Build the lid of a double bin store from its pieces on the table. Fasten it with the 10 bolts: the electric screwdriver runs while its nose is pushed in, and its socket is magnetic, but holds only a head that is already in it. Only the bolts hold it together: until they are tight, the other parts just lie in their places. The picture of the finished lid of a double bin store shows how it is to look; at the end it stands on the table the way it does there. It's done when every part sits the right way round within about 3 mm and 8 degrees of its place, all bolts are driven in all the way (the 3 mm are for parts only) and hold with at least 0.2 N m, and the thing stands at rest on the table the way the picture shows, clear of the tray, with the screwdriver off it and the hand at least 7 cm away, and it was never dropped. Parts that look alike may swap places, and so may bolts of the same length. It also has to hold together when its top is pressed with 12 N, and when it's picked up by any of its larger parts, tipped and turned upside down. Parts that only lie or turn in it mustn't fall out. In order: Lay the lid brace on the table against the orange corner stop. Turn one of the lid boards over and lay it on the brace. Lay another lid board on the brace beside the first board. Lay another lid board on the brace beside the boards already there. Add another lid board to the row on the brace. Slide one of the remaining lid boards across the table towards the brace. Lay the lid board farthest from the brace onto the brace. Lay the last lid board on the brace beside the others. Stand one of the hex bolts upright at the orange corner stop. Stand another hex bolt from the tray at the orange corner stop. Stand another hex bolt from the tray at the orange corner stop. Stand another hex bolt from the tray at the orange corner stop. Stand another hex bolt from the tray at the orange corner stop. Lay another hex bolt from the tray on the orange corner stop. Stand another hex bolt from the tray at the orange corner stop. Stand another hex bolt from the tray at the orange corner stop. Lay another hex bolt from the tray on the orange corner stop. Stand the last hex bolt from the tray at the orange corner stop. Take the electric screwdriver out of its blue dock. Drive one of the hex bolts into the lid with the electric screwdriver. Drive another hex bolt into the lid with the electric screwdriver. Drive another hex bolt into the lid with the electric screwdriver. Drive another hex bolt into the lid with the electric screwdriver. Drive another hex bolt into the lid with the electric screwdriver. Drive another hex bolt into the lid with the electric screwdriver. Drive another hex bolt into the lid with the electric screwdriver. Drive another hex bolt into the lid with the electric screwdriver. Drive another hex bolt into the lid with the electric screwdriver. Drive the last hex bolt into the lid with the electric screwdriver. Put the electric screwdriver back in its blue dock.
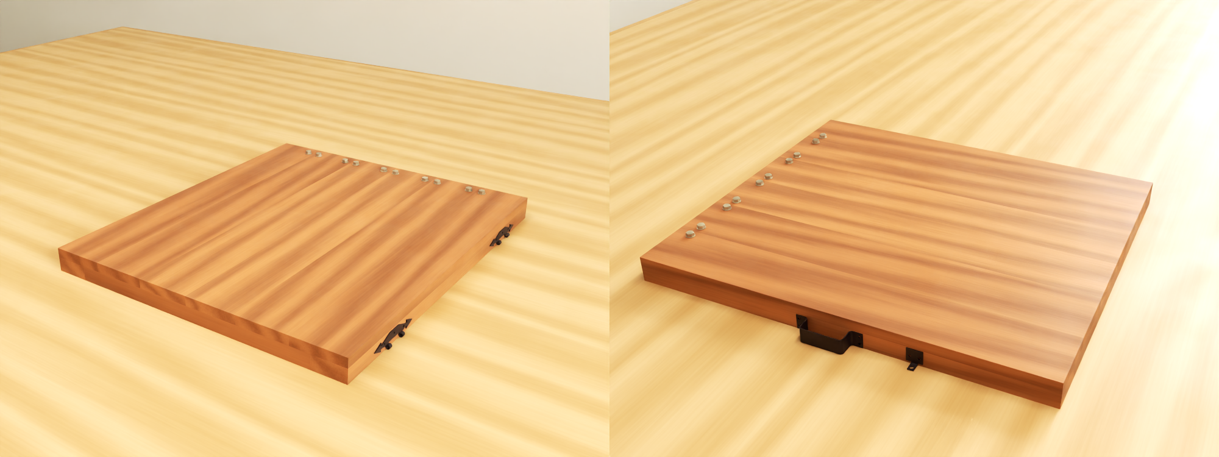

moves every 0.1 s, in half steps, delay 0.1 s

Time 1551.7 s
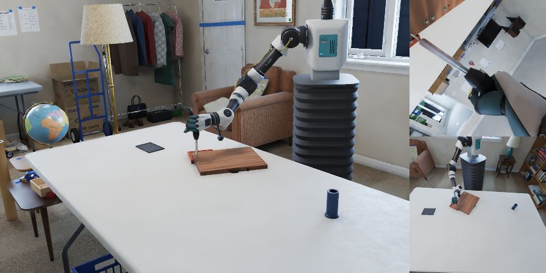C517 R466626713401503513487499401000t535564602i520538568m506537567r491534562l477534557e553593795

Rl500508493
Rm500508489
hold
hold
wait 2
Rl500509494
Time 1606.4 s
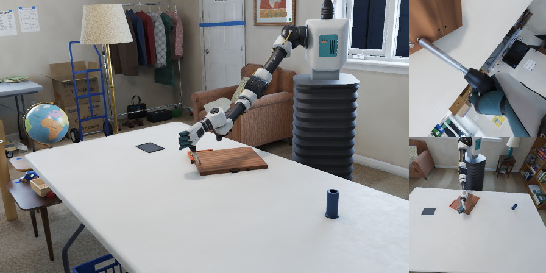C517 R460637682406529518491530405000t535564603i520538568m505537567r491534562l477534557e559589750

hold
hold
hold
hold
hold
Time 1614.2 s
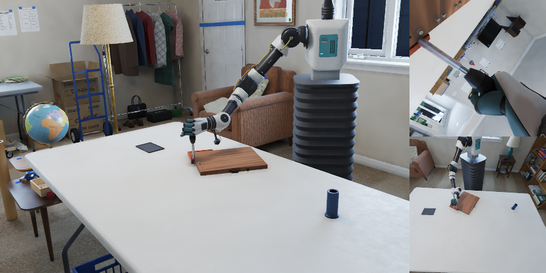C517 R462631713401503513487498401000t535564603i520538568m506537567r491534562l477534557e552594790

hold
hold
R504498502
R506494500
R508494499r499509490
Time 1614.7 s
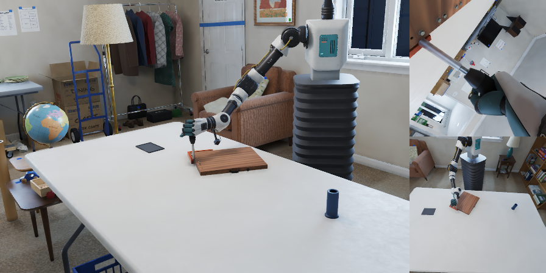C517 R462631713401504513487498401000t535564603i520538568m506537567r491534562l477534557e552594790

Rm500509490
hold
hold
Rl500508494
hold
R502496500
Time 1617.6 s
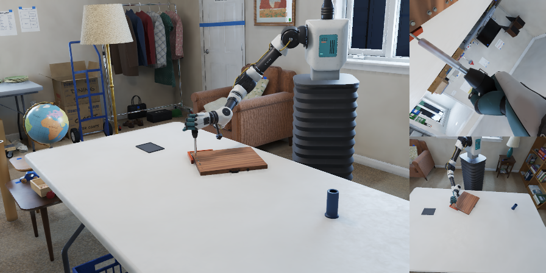C517 R466625717401502513487498401000t535564603i520538568m506537567r491534562l477534557e551591801

R511504509
R506500504m500508490
Rr499509490
hold
hold
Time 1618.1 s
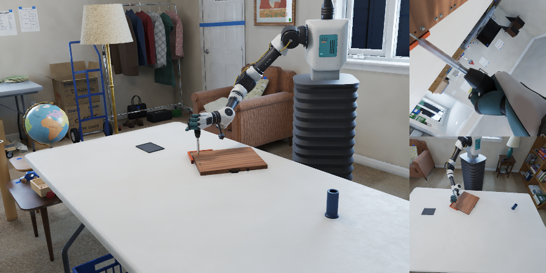C517 R468626720401502513487498401000t535564603i520538568m506537567r491534562l477534557e551591802

hold
Ri502509489m499508490
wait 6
Rm500508490
hold
hold
Ri501509489
hold
Rm501508490
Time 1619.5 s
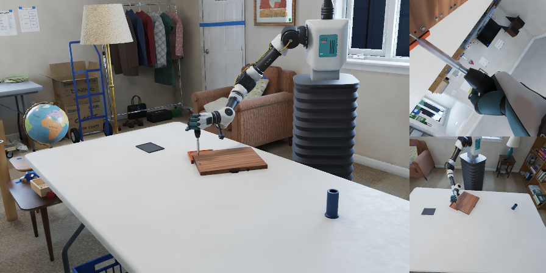C517 R468626720401502513487498401000t535564603i520538568m505537567r491534562l477534557e551591802

hold
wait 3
R500496496
R500498494
R500498494i501509490
R498496494m500508490
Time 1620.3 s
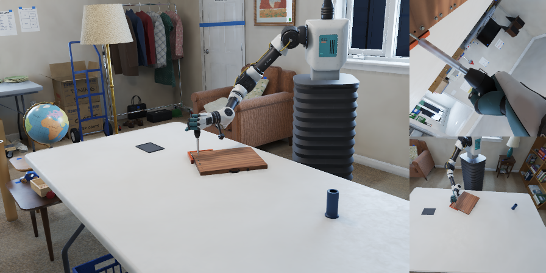C517 R467626719401502513487498401000t535564603i520538568m506537567r491534562l477534557e552591801

R498494494
R498494494
R500496494
R500496494
R500496494l500509495
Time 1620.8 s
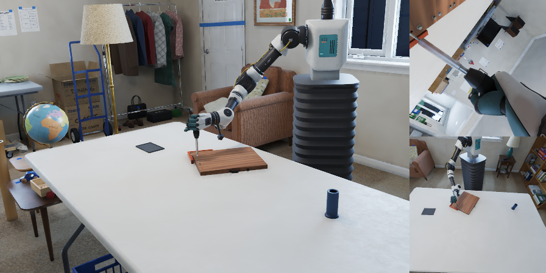C517 R466626718401502513487498401000t535564603i520538568m506537567r491534562l477534557e552592799

R498496494m499508490
R500498494
R500500496
R502502498
R502500500
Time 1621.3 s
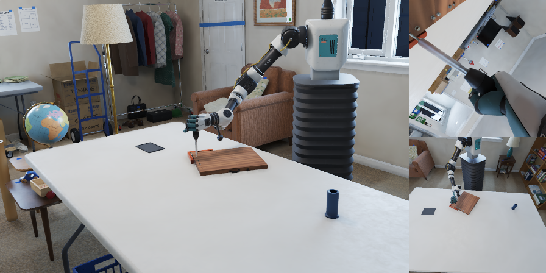C517 R466627716401502513487498401000t535564603i520538568m505537567r491534562l477534557e552592798

R502498500
hold
Rm500508489
hold
hold
Rm501508490l499508494
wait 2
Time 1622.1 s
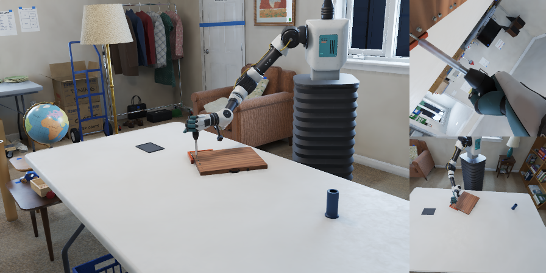C517 R466627716401503513487498401000t535564603i520538568m506537567r491534562l477534557e552592797

hold
hold
hold
Rl500509494
hold
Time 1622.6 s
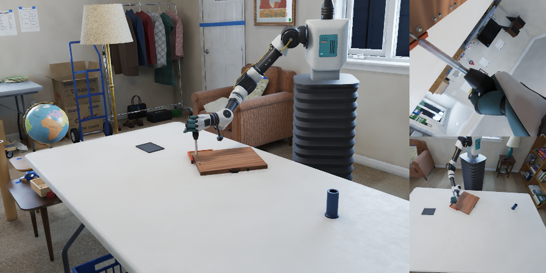C517 R466627716401503513487498401000t535564603i520538568m506537567r491534562l477534557e552592797

hold
R504492498
hold
Rm500508489
hold
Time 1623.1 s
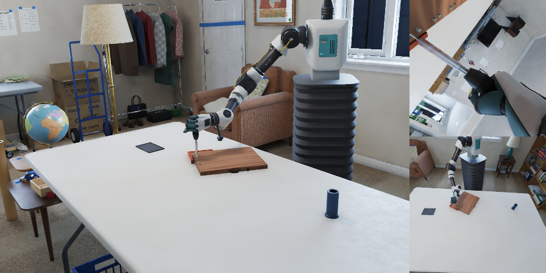C517 R466627716401503513487498401000t535564603i520538568m506537567r491534562l477534557e552592798

R504496500i502509489l500509494
R504498500
hold
hold
hold
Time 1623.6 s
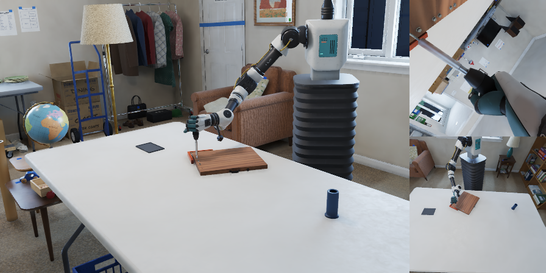C517 R466627716401502513487498401000t535564603i520538568m506537567r491534562l477534557e552593797

hold
hold
Rr500509490
Ri501509489
Rm499509490
hold
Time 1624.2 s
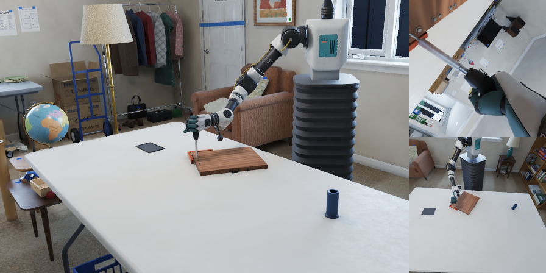C517 R466627716401503513487498401000t535564603i520538568m506537567r491534562l477534557e552593797

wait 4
Rm500508490r499509490
hold
R502494500
R502490498
Rm501508490
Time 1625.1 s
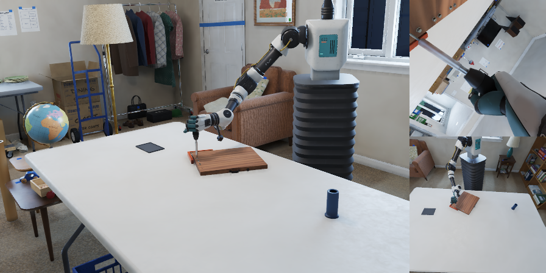C517 R466627716401503513487498401000t535564603i520538568m505537567r491534562l477534557e552592798

R502492498
R502496498
R502500498
hold
R502498500i501509490
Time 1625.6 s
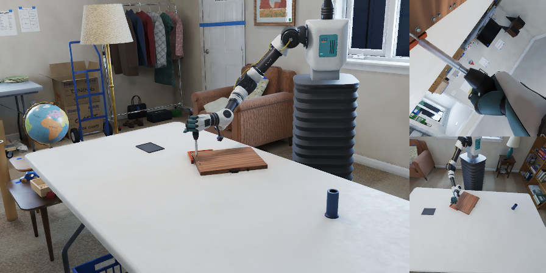C517 R466627716401502513487498401000t535564603i520538568m506537567r491534562l477534557e552593797

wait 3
R504498500m500508489
hold
hold
R502498500
hold
